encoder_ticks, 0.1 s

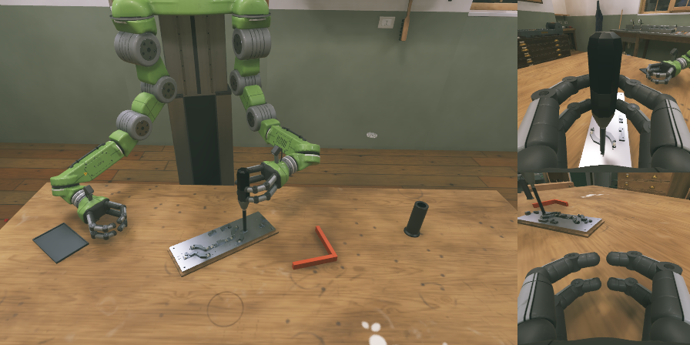R joints 48 -22 63 36 109 -107 22, 501 -301 41, 70 67 -26, 69 -72 -1, 7, tips 18 -12 130, 18 11 131, -18 12 130, -18 -11 131. L joints 15 -19 61 53 112 -96 35, 565 72 173, 43 -90 -11, -90 -43 -1, 26, tips 19 21 146, 18 -21 145, -18 -21 145, -18 22 146. Torso joints 643. Base. Camera 1292 -64 717, -81 20 -55, 23 97 1
2589,1803,2761,2461,3285,830,2298,7,18,-12,130,18,11,131,-18,12,130,-18,-11,131,2220,1828,2745,2655,3323,951,2443,26,19,21,146,18,-21,145,-18,-21,145,-18,22,146,643,0,0,2048

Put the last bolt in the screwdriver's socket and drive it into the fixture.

2589,1803,2761,2460,3285,831,2298,7,18,-12,130,18,11,131,-18,11,130,-18,-11,131,2219,1830,2741,2651,3322,950,2440,12,19,-9,130,19,21,122,-17,19,123,-17,-22,120,643,0,0,2048
